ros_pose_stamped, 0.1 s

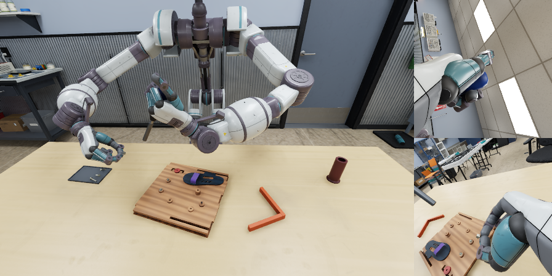R 721 -236 153, -18 78 -60, 98 17 -7, 0, tips 24 48 133, 28 67 135, 9 56 79. L 708 -82 426, -46 -51 73, -86 44 -25, 0, tips 86 -117 98, 31 -42 89, 7 -41 73. Base. Camera 1233 127 550, -85 -9 -52, -8 100 -3
right_pose: {position: {x: 0.7211, y: -0.2355, z: 0.1533}, orientation: {x: -0.588, y: -0.675, z: -0.261, w: 0.360}}
right_gripper: {position: 0.0000}
right_thumb: {thumb_x: 0.0243, thumb_y: 0.0485, thumb_z: 0.1332}
right_index: {index_x: 0.0281, index_y: 0.0665, index_z: 0.1351}
right_middle: {middle_x: 0.0088, middle_y: 0.0556, middle_z: 0.0786}
left_pose: {position: {x: 0.7075, y: -0.0817, z: 0.4261}, orientation: {x: 0.085, y: -0.360, z: 0.524, w: 0.767}}
left_gripper: {position: 0.0000}
left_thumb: {thumb_x: 0.0861, thumb_y: -0.1168, thumb_z: 0.0977}
left_index: {index_x: 0.0309, index_y: -0.0423, index_z: 0.0886}
left_middle: {middle_x: 0.0074, middle_y: -0.0415, middle_z: 0.0733}
base: {forward: 0.0000, left: 0.0000, turn_left: 0.000}

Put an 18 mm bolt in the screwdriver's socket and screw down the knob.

right_pose: {position: {x: 0.7300, y: -0.1989, z: 0.1666}, orientation: {x: -0.578, y: -0.637, z: -0.299, w: 0.413}}
right_thumb: {thumb_x: 0.0244, thumb_y: 0.0521, thumb_z: 0.1320}
right_index: {index_x: 0.0291, index_y: 0.0610, index_z: 0.1316}
right_middle: {middle_x: 0.0088, middle_y: 0.0556, middle_z: 0.0785}
left_pose: {position: {x: 0.7072, y: -0.0818, z: 0.4266}, orientation: {x: 0.085, y: -0.362, z: 0.523, w: 0.767}}
left_thumb: {thumb_x: 0.0838, thumb_y: -0.1182, thumb_z: 0.0982}
left_index: {index_x: 0.0309, index_y: -0.0430, index_z: 0.0822}
left_middle: {middle_x: 0.0077, middle_y: -0.0455, middle_z: 0.0699}
base: {forward: -0.0001, left: -0.0001, turn_left: 0.000}
